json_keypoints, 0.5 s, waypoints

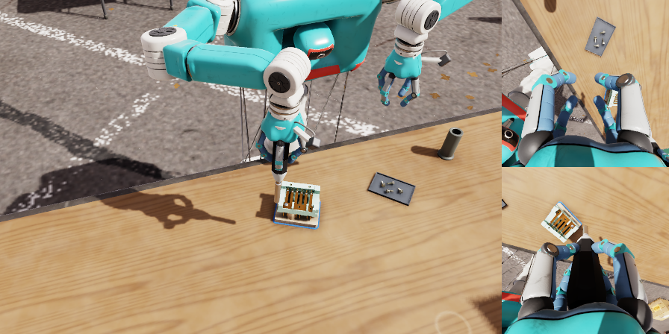R 532 -269 266, 0 0 -100, -47 -88 0, 27, tips 0 -21 123, 21 0 123, 0 20 122, -19 0 123. L 435 72 274, 2 1 -100, 94 33 2, 41, tips 0 27 123, 27 0 123, 0 -27 123, -28 0 123. Base. Camera 1123 -553 922, -65 24 -72, 34 94 1
{"right": {"points": [531.1, -268.7, 386.3, 542.5, -248.2, 266.3, 520.6, -289.7, 266.3], "thumb": [0.0, -20.5, 122.7], "index": [21.2, 0.0, 122.9], "middle": [0.0, 19.8, 122.3], "ring": [-18.7, 0.0, 122.6]}, "left": {"points": [432.9, 70.6, 393.9, 463.9, 82.2, 274.6, 406.5, 61.8, 273.3], "thumb": [0.0, 27.3, 123.2], "index": [26.8, 0.0, 123.3], "middle": [0.0, -26.9, 123.0], "ring": [-27.6, 0.0, 123.0]}, "base": [0.0, 0.0, 0.000]}

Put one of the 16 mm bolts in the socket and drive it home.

{"right": {"points": [525.7, -284.4, 385.0, 533.7, -269.9, 265.1, 518.3, -298.3, 265.0], "thumb": [0.0, 3.9, 108.1], "index": [-12.7, -2.0, 100.9], "middle": [2.0, -11.2, 102.3], "ring": [13.9, -2.0, 99.7]}, "left": {"points": [434.1, 57.4, 394.0, 465.4, 69.7, 274.8, 407.0, 49.6, 273.4], "thumb": [0.0, 27.6, 123.1], "index": [26.2, 0.0, 122.7], "middle": [0.0, -27.9, 122.4], "ring": [-28.2, 0.0, 123.2]}, "base": [0.5, 1.6, -0.026]}
